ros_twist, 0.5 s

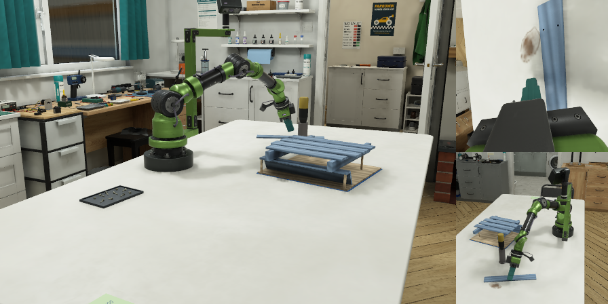R 230 644 37, 17 46 -87, 34 -86 -39, 0. Camera 847 -1303 430, -42 88 -24, 90 43 0

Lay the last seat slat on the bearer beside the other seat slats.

twist: {linear: {x: -0.003, y: 0.001, z: -0.015}, angular: {x: 0.00, y: 0.00, z: 0.00}}
gripper: {position: 0.000}
